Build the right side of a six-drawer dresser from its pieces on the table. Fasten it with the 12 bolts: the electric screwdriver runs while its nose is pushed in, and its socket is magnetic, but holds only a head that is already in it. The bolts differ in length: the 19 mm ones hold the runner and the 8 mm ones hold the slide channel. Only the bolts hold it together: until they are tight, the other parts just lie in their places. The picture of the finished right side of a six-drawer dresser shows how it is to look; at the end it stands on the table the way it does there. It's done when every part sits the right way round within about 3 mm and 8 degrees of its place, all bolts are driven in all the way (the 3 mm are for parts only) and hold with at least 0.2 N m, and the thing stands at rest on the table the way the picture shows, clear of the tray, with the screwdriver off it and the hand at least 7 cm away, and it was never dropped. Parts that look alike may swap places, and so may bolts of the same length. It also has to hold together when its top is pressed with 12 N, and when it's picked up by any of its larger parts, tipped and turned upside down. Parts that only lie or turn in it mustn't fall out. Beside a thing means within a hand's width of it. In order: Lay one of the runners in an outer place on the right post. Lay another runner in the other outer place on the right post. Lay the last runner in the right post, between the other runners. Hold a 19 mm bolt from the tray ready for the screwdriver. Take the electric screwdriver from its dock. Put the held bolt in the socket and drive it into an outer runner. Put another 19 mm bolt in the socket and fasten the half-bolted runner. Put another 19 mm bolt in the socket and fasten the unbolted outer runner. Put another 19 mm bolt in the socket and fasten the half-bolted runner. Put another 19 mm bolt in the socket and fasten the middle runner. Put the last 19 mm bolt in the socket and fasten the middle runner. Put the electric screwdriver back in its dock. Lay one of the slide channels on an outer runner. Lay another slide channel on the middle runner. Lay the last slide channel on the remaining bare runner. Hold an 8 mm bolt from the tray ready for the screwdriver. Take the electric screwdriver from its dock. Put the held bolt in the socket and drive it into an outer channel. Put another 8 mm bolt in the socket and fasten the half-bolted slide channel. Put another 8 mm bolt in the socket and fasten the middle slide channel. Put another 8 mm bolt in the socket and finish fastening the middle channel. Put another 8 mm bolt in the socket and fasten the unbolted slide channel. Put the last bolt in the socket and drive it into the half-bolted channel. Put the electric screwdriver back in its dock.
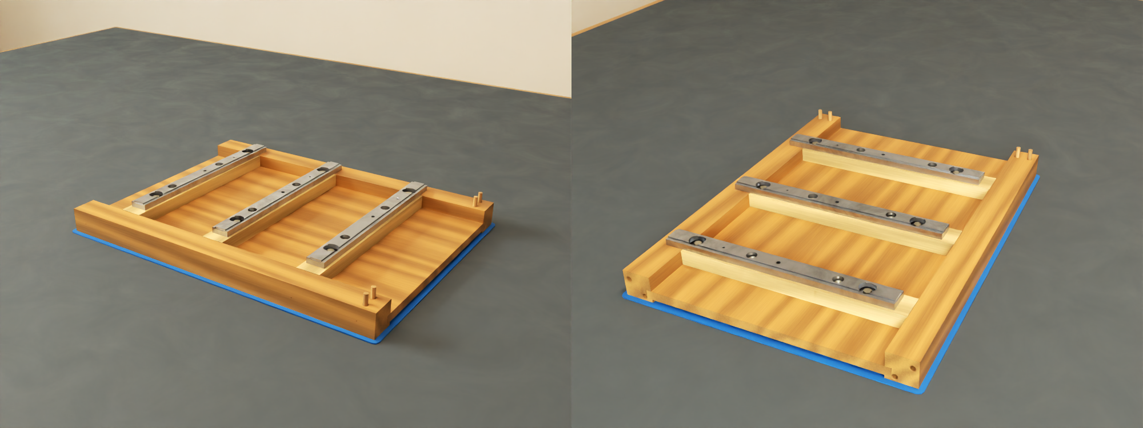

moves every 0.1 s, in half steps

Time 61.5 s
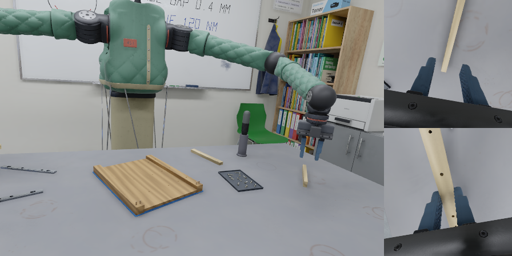C513 R329573428500600500559500419020e247463510 L613568449500600501592501460038e611480572

R611490520501498497500
R610492523
R603494522502498499500
R603494522
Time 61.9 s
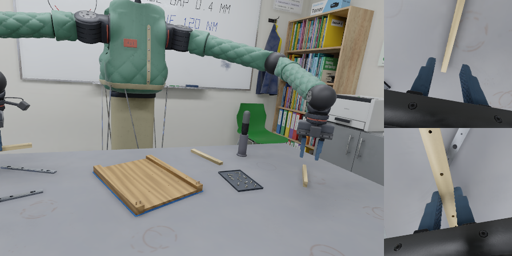C513 R353572432501600502560501420020e253471500 L613568449500600501592501460038e611480573

R604496519499498498500
R604496519499498498500
R600496519e556542436
R600494519502498499500
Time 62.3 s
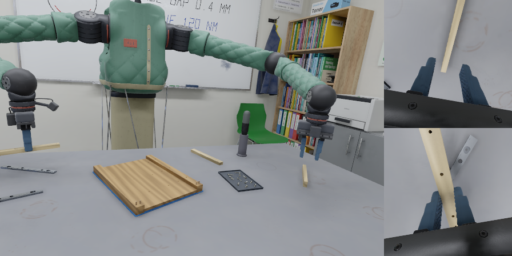C513 R375572436501600501561500421020e262479488 L613568450500600501592501460038e612480573

R602494523
R606494523501498497500
R602494520499498498500
R603494517499498498500e580542435
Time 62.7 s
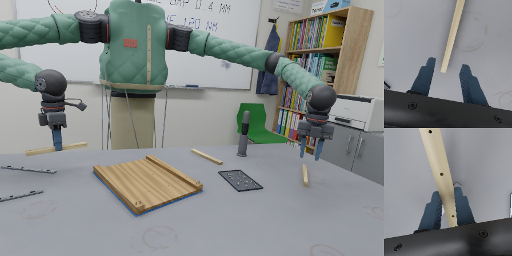C513 R397571440502600502562500422020e275488476 L614568450499600501592501460038e612480573

R602496518
R603496517502498499500
R602496518
R602496520499498498500
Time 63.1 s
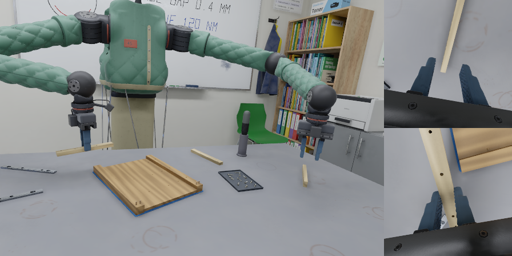C513 R420571443502600503563501422020e292496464 L614568450499600501592501460038e612480573

R602498518499498498500
R602498518501498497500e600532455
R600496519501498497500
R601498521
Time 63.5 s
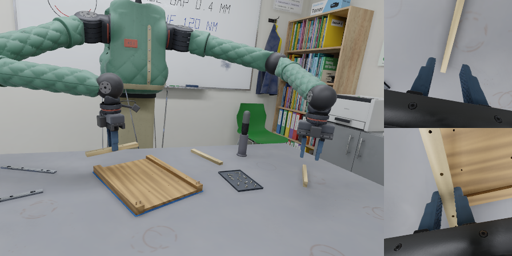C513 R442571447504600503564500423020e311503455 L614568450499600501592501460038e612480573

R594506522499498498500
R572516517
R536528510
R511530504
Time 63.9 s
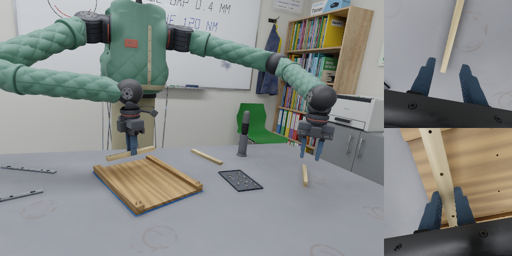C513 R455576450504600503565500424020e326509452 L614568449499600501592501460038e612480573

R499516503
R496502502
hold
hold
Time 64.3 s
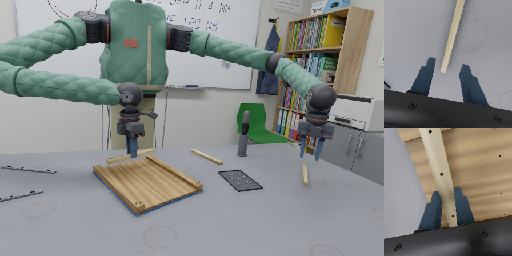C513 R455577450504600503565500424020e326510452 L614568450499600501592501460038e612480573

hold
hold
hold
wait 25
R498504501
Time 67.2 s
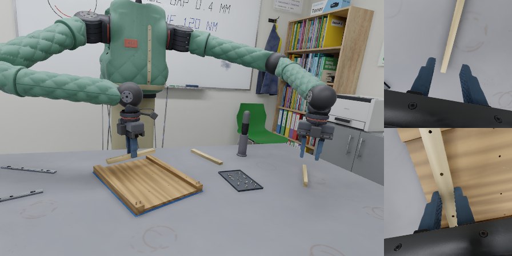C513 R455577450504600503565500424020e326510452 L614568450499600501592501460038e612480573

R498518501500498500500
R496528500
R495526498
R497518499502500499500
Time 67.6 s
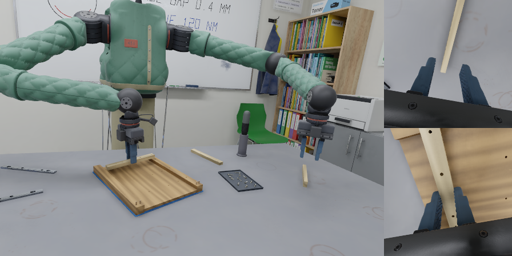C513 R454583449504600503565500424020e326512453 L614568450499600501592501460038e612480573

R498508501
hold
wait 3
R496498502
R494498501
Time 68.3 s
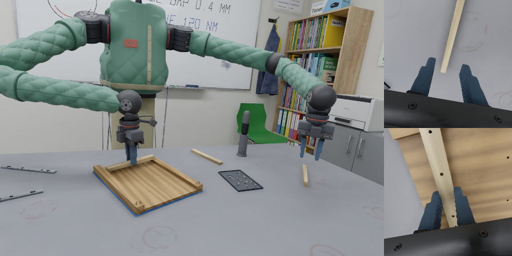C513 R454583449504600504566500424020e326512453 L614568450499600501592501460038e612480573

R493498499
R493496499
hold
R496498500498500501500
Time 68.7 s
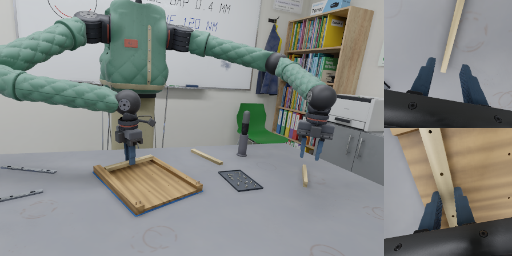C513 R453583449504600504566500424020e325512453 L614568450499600501592501460038e612480573

hold
R496502500497500504500
R496504500495500504500
R496506500495500504500
